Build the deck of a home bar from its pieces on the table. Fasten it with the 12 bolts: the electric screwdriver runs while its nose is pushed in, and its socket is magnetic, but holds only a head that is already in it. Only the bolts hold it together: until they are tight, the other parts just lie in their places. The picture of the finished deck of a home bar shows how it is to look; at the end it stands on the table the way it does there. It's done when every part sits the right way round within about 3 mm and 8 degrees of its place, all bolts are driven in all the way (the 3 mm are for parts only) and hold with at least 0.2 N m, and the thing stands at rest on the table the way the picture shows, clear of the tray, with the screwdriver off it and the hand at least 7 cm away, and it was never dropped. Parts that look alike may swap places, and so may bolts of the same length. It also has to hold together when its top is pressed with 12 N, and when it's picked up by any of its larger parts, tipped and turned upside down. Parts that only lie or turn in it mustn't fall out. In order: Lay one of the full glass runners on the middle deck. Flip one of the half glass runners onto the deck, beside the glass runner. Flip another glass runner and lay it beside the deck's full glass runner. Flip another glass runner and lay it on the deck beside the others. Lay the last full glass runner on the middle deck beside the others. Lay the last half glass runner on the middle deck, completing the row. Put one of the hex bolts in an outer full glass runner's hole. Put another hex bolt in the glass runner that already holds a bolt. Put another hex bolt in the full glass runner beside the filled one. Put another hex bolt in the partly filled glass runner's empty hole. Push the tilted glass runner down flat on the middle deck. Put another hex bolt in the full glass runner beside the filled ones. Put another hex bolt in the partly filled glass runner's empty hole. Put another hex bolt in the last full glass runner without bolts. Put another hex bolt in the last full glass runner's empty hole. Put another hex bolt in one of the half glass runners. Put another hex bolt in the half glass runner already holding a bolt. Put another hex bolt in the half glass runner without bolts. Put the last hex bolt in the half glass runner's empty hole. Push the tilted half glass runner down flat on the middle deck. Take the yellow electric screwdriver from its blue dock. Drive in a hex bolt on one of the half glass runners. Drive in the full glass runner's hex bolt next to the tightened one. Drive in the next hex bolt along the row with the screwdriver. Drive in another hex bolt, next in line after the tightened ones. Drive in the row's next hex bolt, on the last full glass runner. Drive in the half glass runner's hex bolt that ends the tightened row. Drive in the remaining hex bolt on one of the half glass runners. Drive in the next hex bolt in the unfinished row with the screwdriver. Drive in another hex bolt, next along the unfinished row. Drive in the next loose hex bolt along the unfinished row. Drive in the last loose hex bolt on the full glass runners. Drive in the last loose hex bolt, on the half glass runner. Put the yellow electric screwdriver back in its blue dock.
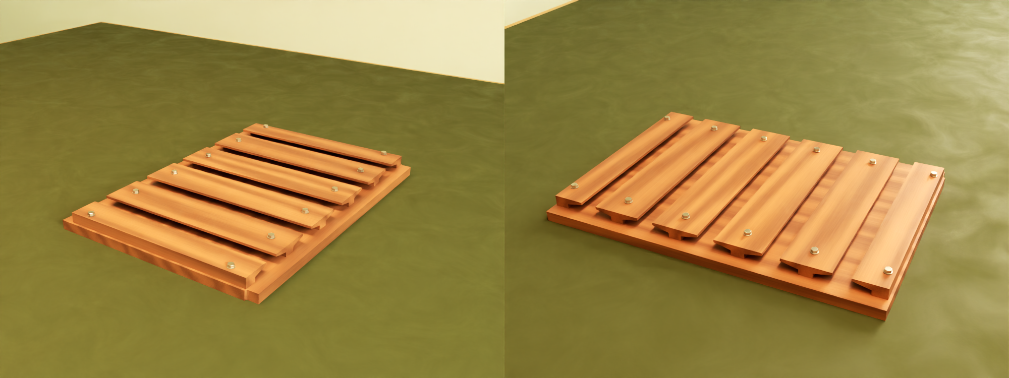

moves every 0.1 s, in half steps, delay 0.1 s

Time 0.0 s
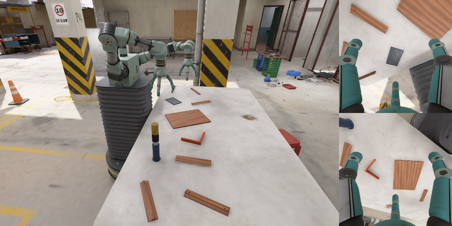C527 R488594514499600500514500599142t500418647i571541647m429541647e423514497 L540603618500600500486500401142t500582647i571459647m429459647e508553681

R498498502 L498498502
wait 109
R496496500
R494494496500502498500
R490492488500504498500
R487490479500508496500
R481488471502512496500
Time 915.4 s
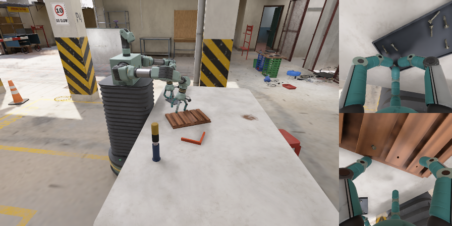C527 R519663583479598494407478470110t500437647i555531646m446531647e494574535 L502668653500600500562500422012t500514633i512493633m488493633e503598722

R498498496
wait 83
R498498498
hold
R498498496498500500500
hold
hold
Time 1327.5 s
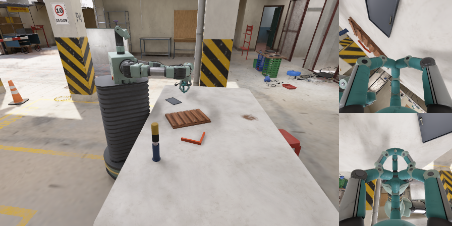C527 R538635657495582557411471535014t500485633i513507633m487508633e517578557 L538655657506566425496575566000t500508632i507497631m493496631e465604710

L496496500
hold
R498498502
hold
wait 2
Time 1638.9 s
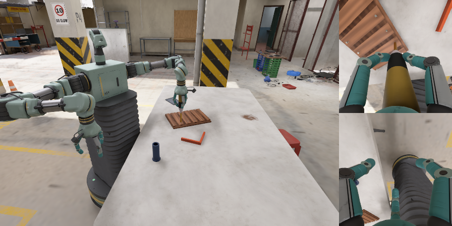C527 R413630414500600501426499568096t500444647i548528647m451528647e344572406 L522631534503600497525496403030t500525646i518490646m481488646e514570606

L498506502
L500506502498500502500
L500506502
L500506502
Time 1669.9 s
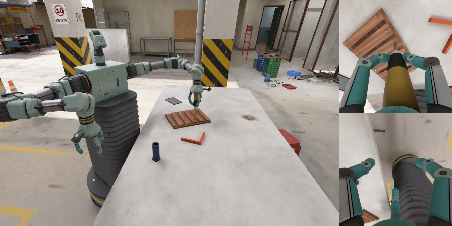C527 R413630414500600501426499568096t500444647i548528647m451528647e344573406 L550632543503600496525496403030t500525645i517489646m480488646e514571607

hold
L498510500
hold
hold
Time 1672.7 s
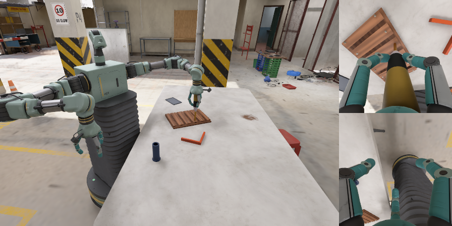C527 R413630414500600501426499568096t500444647i548528647m451528647e344573406 L550633542503600497525496403030t500524645i517488646m480488646e514571606

hold
L500522504
hold
L500522504
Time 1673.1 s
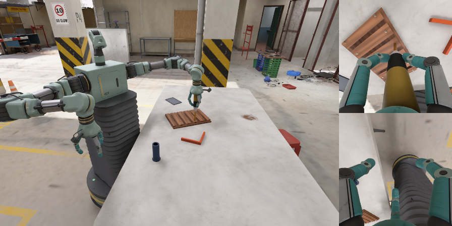C527 R413630414500600501426499568096t500444647i548528647m451528647e344573406 L550634543503600497525496403030t500524645i517489646m480488646e514571607

hold
hold
hold
L500522504
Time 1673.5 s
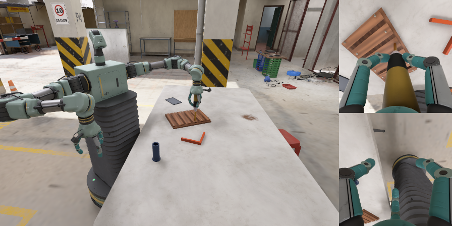C527 R413630414500600501426499568096t500444647i548528647m451528647e344573406 L550634543503600497525496403030t500524645i517489646m480488646e514571606

hold
hold
L500522504
hold
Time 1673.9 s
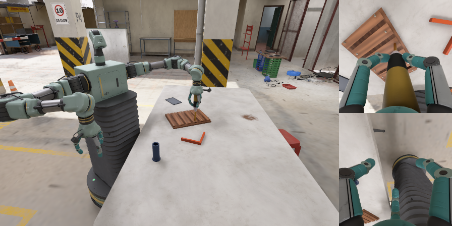C527 R413630414500600501426499568096t500444647i548528647m451528647e344573406 L550634543503600497525496403030t500524645i517489646m480488646e514571606

L500522504
hold
hold
hold
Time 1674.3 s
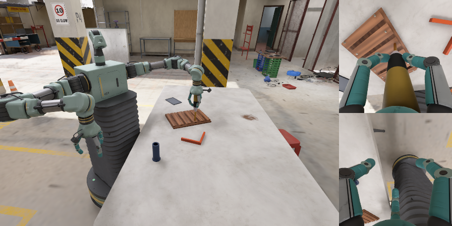C527 R413630414500600501426499568096t500444647i548528647m451528647e344573406 L550634543503600497525496403030t500524645i517489646m480488646e514571606

hold
hold
hold
hold
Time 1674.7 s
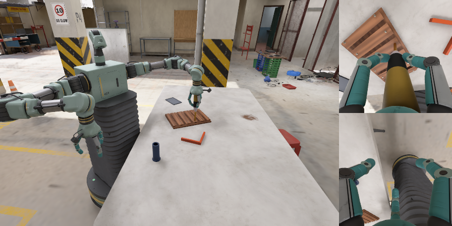C527 R413630414500600501426499568096t500444647i548528647m451528647e344573406 L550634543503600497525496403030t500524645i517489646m480488646e514571606

hold
hold
hold
hold
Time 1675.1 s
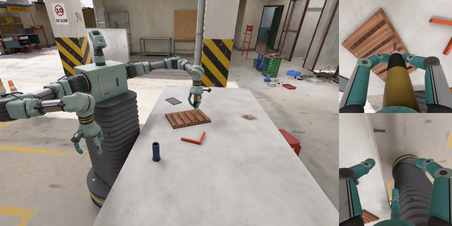C527 R413630414500600501426499568096t500444647i548528647m451528647e344573406 L550634543503600497525496403030t500524645i517488646m480488646e514571607

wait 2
L502518506498500502500
L504510510494500504500
L509504518488500508500
L517500529479500513500
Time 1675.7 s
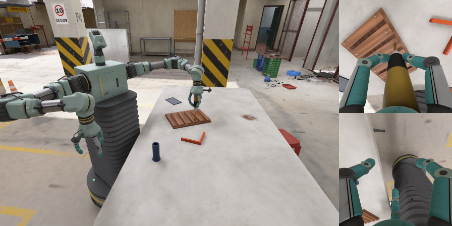C527 R413630414500600501426499568096t500444647i548528647m451528647e344573406 L550634543502600495525494403030t500524645i517488646m480488646e514572608

L523500537471500519500
L528502545465500523500
L530506549463500523500
L530510549463500523500
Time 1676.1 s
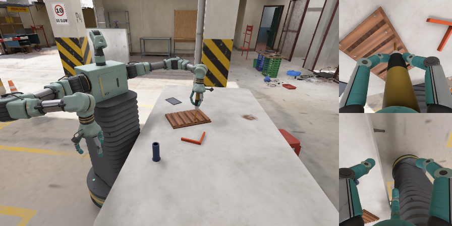C527 R414630414500600501426499568096t500444647i548528647m451528647e344573406 L553634548493598482527485405030t500525645i517489646m480488646e513574612

L528510547465500521500
L524510541469500519500
L521508535475500515500
L515502525482500509500
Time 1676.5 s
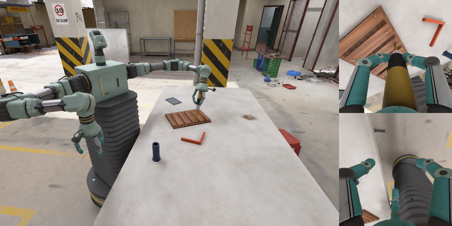C527 R414630414500600501426499568096t500444647i548528647m451528647e344573406 L557635554481592465529471409030t500525645i517489646m480488646e511578617

L509494516
L504486508
L498478500504500496500
L494470494510500492500
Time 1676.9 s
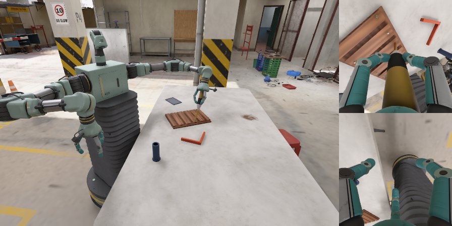C527 R414630414500600501426499568096t500444647i548528647m451528647e344573406 L559636556478589460530467411030t500525645i517489646m480488646e511580617

L492464488516500489500
L493460482523500485500m538523469
L495460476529500481500
L501466472533500477500
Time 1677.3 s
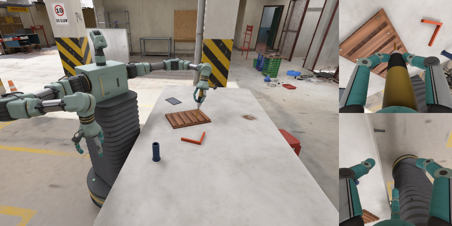C527 R414630414500600501426499568096t500444647i548528647m451528647e343573406 L559631555484593467528473408030t500525645i517489646m480488646e511577617

L505470468537500473500e514460452
L507476468537500473500i463522469
L505480470533500475500
L503486478527500481500
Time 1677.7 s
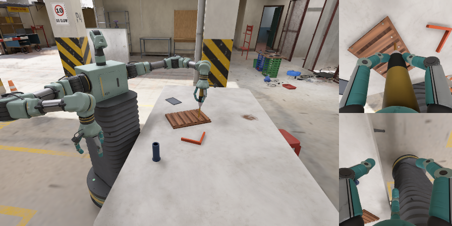C527 R414630414500600501426499568096t500444647i548528647m451528647e343573406 L560628551496599485526487404030t500525645i517489646m480488646e513571612

L503490486519500487500
L500492494
hold
L498494500502500498500
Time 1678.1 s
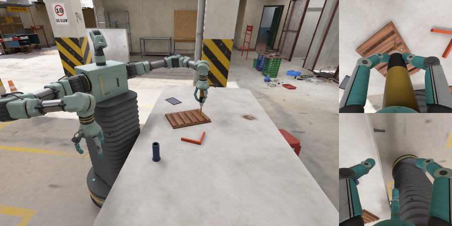C527 R414630414500600501426499568096t500444647i548528647m451528647e343573406 L561627549503600495525495403030t500525645i517489646m480488646e514568607

hold
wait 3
Li463521469
hold
L506500496502500500500
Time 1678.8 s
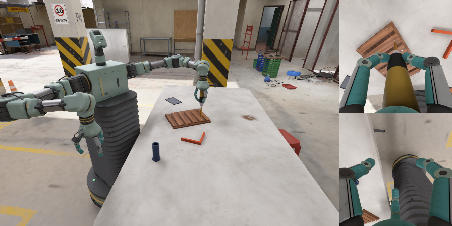C527 R414630414500600501426499568096t500444647i548528647m451528647e343573406 L561627548503600496525495403030t500525645i517489646m480488646e514568606

L514506491504500500500
L516510489
L510510490504500500500
L504506496
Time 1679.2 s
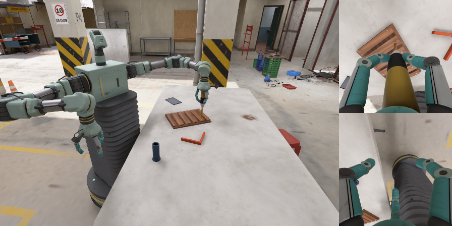C527 R414630414500600501426499568096t500444647i548528647m451528647e343573406 L563629547503600498525497403030t500525645i517489646m480488646e515568603

L498502500
hold
L496498500
hold
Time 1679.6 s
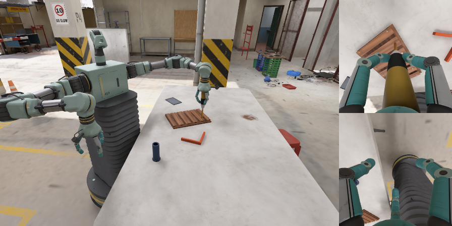C527 R414630414500600501426499568096t500444647i548528647m451528647e343573406 L564630547503600498525498403030t500525645i517489646m480488646e515569602

Lm538524469
hold
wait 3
L496496502
L498498502
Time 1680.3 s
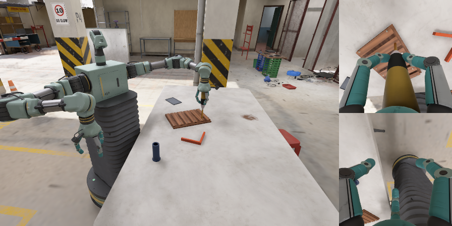C527 R414630414500600501426499568096t500444647i548528647m451528647e343573406 L564630547503600498525498403030t500525645i517489646m479488646e515569602

hold
L498498500
hold
L498498502
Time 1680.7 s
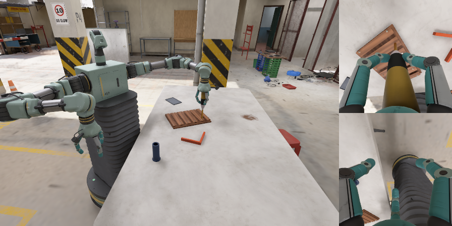C527 R414630414500600501426499568096t500444647i548528647m451528647e343573406 L564631547503600498525498403030t500525645i517489646m479488646e515569602

L498498504
L498498506500502500500
L500498506
hold
L500498504
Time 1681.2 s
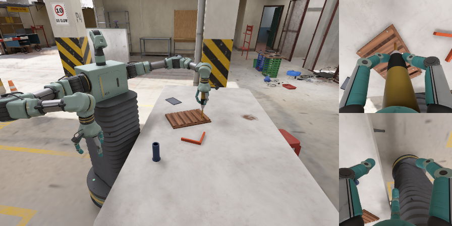C527 R414630414500600501426499568096t500444647i548528647m451528647e343573406 L564631547503600499525498403030t500525645i517489646m479488646e515569602

L498500504
hold
L498504502
L498504502500500500500m539523469
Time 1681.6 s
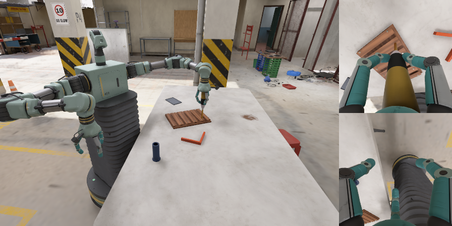C527 R413630414500600501426499568096t500444647i548528647m451528647e343573406 L564631548503600498524498403030t500525645i517489646m479488646e515569602

L498506502498500500500
L498506502
L498508504
L498508502498500502500
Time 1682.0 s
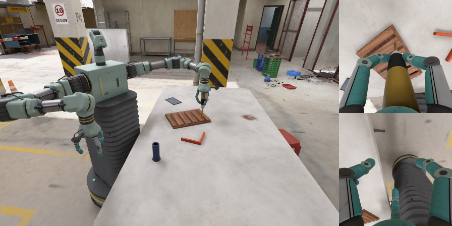C527 R413630414500600501426499568096t500444647i548528647m451528647e344573406 L564631548503600497524497403030t500525645i517489646m480488646e515570603

hold
L500506502
L498506502
L498508502
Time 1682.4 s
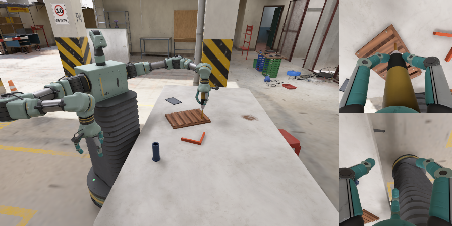C527 R413630414500600501426499568096t500444647i548528647m451528647e344573406 L564632548503600496524496403030t500525645i517489646m479488646e515570603

L496508500
L498508500
L498508500
L498510502
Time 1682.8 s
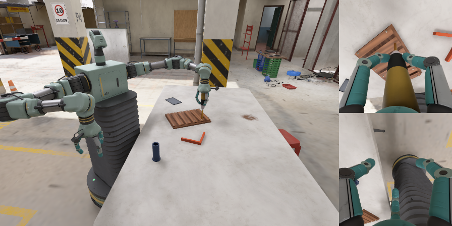C527 R413630414500600501426499568096t500444647i548528647m451528647e344573406 L564632547503600497524496403030t500525645i517488646m480488646e515570603

hold
L496510502
L496512502
hold
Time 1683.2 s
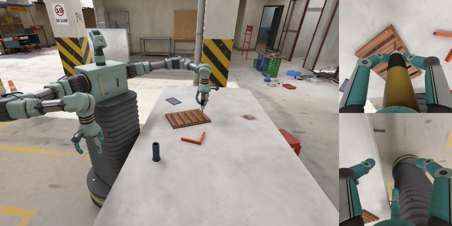C527 R413630414500600501426499568096t500444647i548528647m451528647e344573406 L564633547503600497524496403030t500525645i517488646m480488646e515571603

hold
hold
hold
hold
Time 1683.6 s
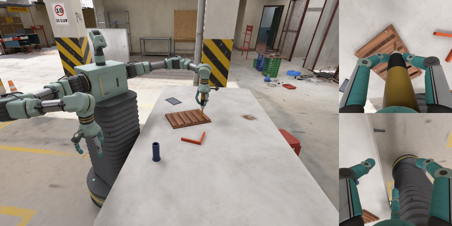C527 R413630414500600501426499568096t500444647i548528647m451528647e344573406 L564633547503600497524496403030t500525645i517488646m480488646e515571603

hold
hold
hold
hold
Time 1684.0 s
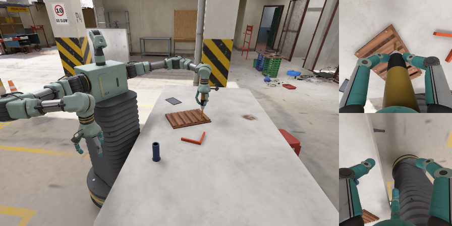C527 R413630414500600501426499568096t500444647i548528647m451528647e344573406 L564633547503600497524496403030t500525645i517488646m480488646e515571603

hold
hold
L498510502
L498514502
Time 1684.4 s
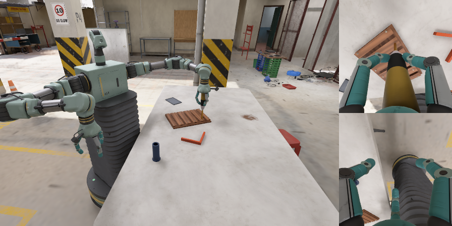C527 R413630414500600501426499568096t500444647i548528647m451528647e344573406 L564633547503600497524496403030t500525645i517488646m480488646e515571603

L498516500
L498520500
L498522500
Lm538524469
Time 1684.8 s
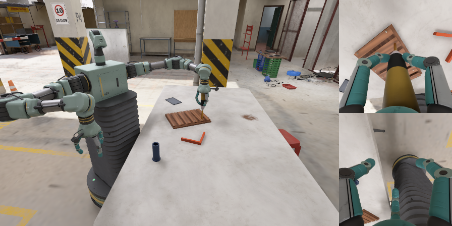C527 R413630414500600501426499568096t500444647i548528647m451528647e344573406 L564633547503600497525496403030t500524645i517488646m480488646e516571602

Li464523469m539523469
hold
hold
hold
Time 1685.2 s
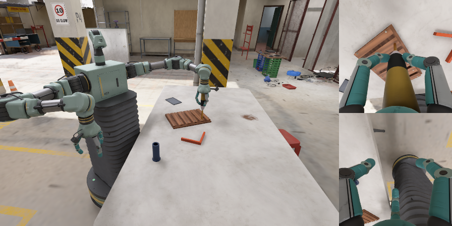C527 R413630414500600501426499568096t500444647i548528647m451528647e344573406 L564633547503600497525496403030t500524645i517488646m480487646e516571602

L500522504
hold
hold
L498522502
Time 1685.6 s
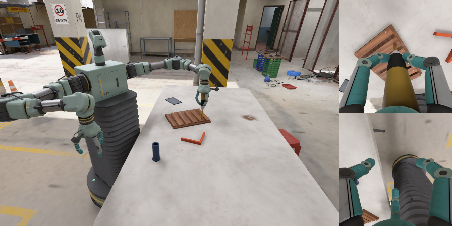C527 R413630414500600501426499568096t500444647i548528647m451528647e344573406 L564633547503600497525496403030t500524645i517488646m480487646e516571602

hold
L500522502
hold
hold
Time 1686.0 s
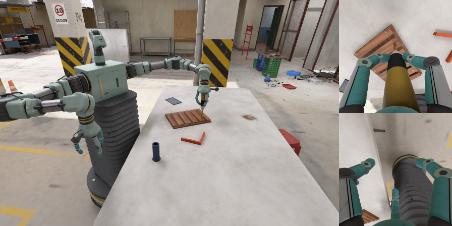C527 R413630414500600501426499568096t500444647i548528647m451528647e344573406 L564634547503600497525496403030t500524645i517488646m480487646e516571602

hold
L498522504
hold
hold
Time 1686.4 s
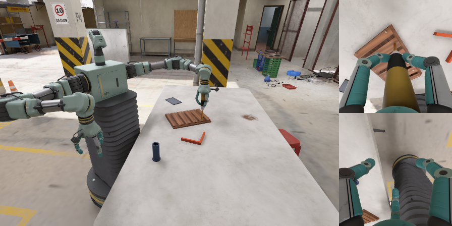C527 R413630414500600501426499568096t500444647i548528647m451528647e344573406 L564634547503600497525497403030t500524645i517488646m480487646e516571601

Lm538523469
L500522502
hold
hold
